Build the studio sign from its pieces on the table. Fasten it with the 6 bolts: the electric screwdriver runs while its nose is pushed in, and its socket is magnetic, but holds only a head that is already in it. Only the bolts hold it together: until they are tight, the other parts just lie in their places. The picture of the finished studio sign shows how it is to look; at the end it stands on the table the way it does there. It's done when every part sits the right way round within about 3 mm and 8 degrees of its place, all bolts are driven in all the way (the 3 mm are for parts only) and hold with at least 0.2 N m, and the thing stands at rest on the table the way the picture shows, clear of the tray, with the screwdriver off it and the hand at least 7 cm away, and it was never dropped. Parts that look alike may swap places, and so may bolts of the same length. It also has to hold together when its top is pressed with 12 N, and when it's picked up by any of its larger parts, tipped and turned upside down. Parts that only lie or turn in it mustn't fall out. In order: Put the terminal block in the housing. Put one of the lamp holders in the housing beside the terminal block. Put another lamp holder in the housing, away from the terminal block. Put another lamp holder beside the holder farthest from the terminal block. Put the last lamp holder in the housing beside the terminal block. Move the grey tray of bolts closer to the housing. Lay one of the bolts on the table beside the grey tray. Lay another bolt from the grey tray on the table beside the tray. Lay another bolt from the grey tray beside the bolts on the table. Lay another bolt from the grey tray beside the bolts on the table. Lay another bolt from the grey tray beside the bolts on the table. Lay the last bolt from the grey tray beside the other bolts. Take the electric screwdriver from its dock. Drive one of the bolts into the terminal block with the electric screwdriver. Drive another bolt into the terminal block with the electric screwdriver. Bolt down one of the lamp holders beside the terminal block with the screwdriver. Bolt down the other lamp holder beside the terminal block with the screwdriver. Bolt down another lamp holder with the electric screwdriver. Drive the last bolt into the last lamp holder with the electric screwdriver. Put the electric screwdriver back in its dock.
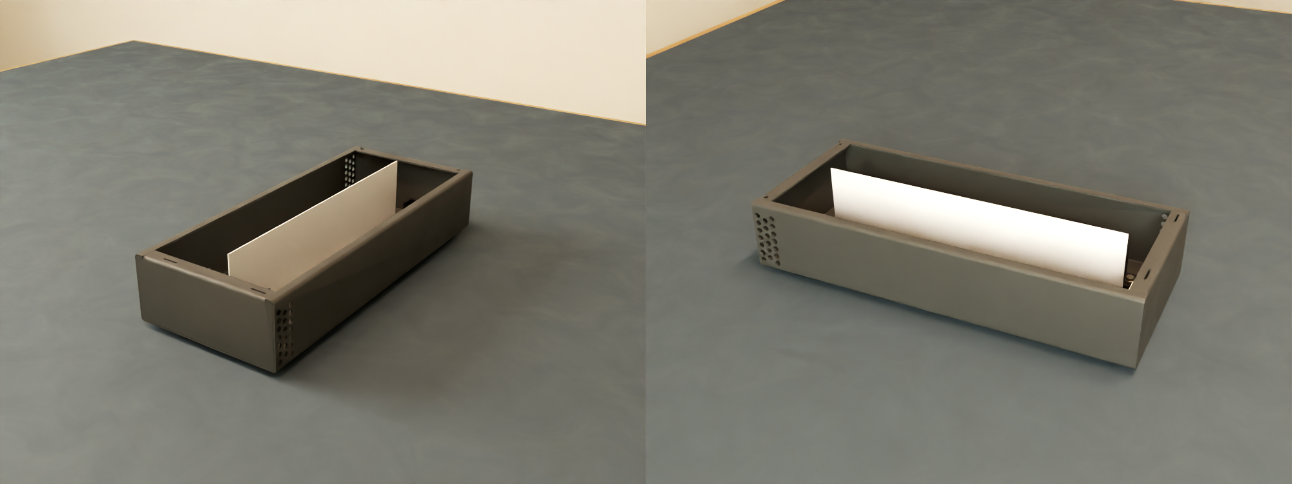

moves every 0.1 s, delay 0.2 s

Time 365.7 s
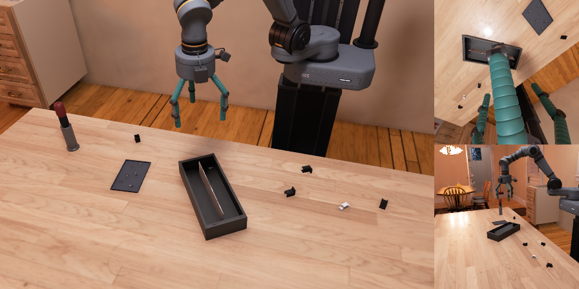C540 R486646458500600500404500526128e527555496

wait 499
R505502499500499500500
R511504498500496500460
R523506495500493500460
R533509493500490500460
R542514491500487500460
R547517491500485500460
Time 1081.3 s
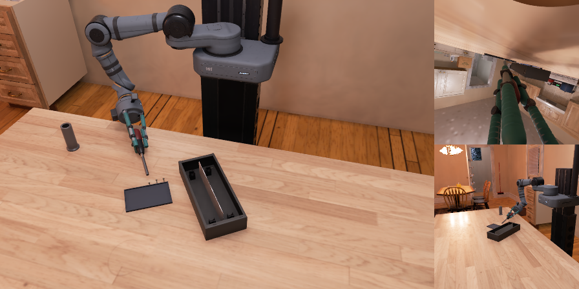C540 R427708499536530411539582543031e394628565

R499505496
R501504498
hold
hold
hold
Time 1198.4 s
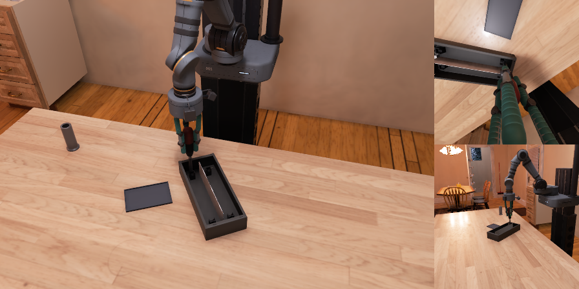C540 R476685471500600499404501527031e490560497

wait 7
R500500500
R500502500
R500504500
R500505500
hold
hold
R500503500
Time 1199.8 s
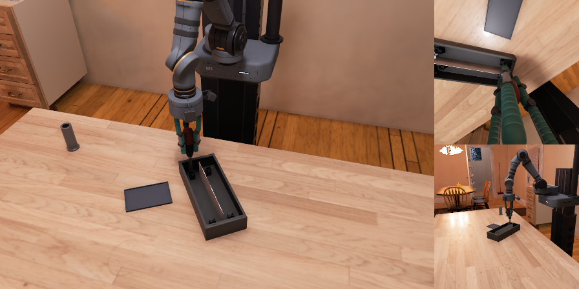C540 R476686471500600498404501527031e489560497

R500504500
hold
hold
R500504500
hold
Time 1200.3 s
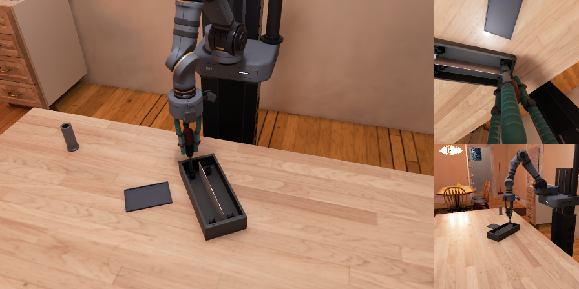C540 R476686471500600498404501527031e489560497

hold
R500504500
hold
hold
hold
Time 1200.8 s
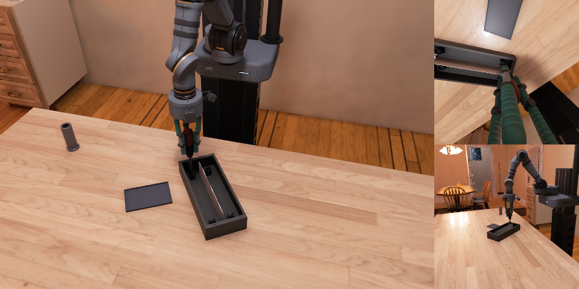C540 R476687471500600498404501527031e489560496

R500504500
hold
R500504500
hold
R500504500
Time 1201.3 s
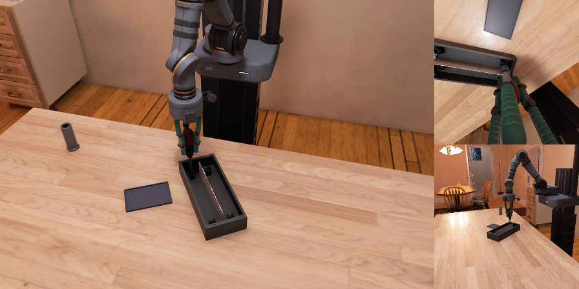C540 R476687471500600498404501527031e489561496

hold
hold
R500504500
hold
R500504500
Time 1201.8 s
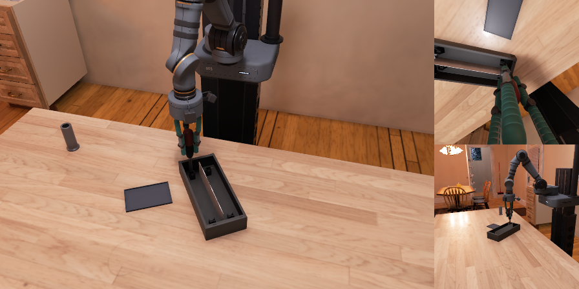C540 R476687471500600498404501527031e489561496

hold
R500504500
hold
R500504500
hold
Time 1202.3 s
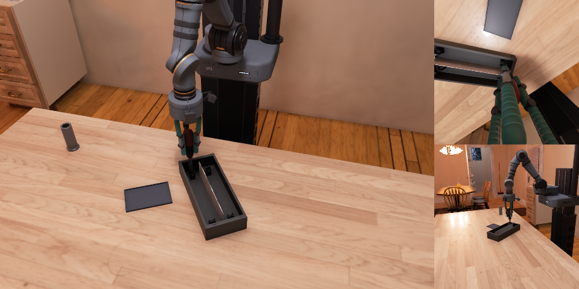C540 R476687471500600498404501527031e489561496

R500505500
hold
R500504500
hold
hold
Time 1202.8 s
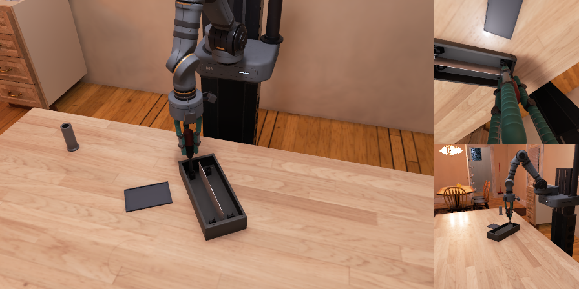C540 R477687471500600498404501527031e489561496

hold
hold
R500505500
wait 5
Re490500494
hold
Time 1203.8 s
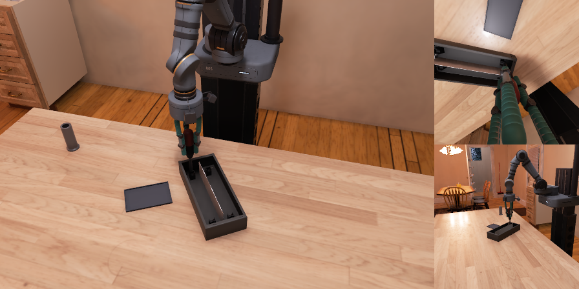C540 R477687471500600498404501527031e489561496

R499503500
R499502500
R500498500
R499493500
R499488500
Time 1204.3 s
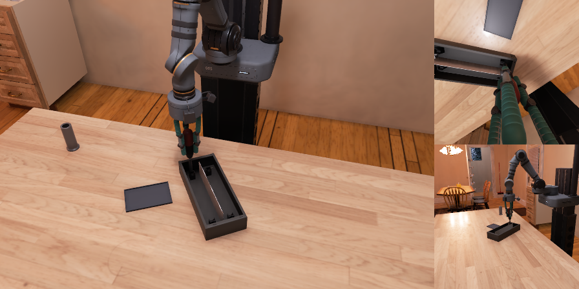C540 R477687471500600499404501527031e487560496

R500483500
R502480501
R501481501
R499486500
R499491499
